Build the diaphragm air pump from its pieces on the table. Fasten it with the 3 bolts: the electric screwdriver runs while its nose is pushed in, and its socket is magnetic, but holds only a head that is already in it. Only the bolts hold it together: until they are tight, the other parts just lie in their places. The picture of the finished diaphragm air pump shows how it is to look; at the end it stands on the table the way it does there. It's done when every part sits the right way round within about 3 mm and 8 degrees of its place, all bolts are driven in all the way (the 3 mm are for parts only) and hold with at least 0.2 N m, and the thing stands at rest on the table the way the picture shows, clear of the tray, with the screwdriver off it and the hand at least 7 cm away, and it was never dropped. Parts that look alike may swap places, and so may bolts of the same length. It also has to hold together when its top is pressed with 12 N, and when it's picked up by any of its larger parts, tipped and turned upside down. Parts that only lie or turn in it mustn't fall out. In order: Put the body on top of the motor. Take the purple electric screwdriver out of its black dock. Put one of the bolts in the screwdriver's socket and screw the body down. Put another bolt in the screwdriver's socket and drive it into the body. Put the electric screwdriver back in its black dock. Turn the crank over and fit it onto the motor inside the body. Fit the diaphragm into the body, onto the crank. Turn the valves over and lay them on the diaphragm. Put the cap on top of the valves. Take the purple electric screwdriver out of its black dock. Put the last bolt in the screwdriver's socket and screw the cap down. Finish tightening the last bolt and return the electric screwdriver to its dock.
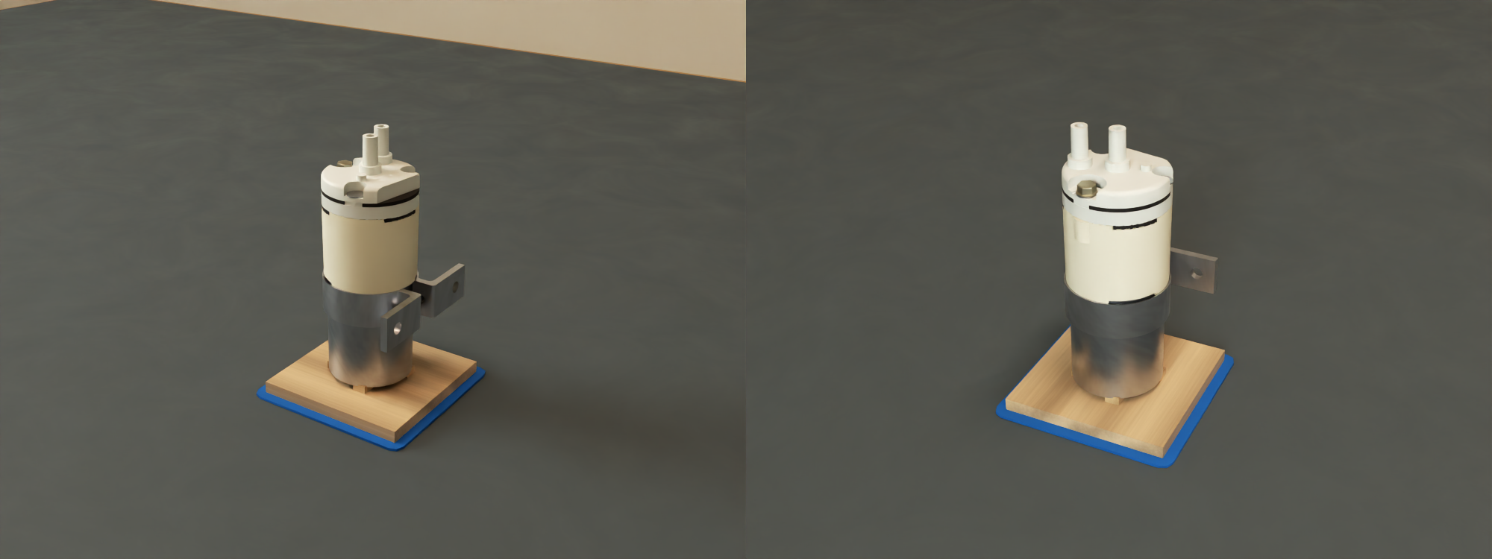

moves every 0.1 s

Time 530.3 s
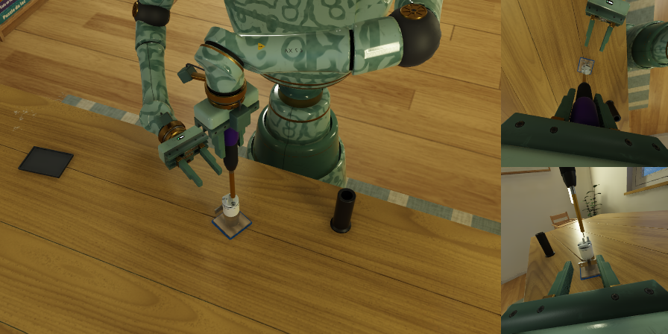C550 R472727433561514422422500438044e431690542 L485681414499600500575500567034e558621417

hold
hold
hold
hold
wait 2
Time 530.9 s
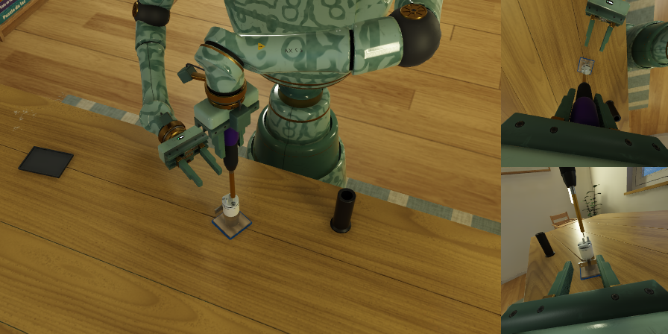C550 R472727433561514422422500438044e431690542 L485681414499600500575500567034e558621417

hold
hold
R500500500500500500504
R502500498
R504499495 L500499500
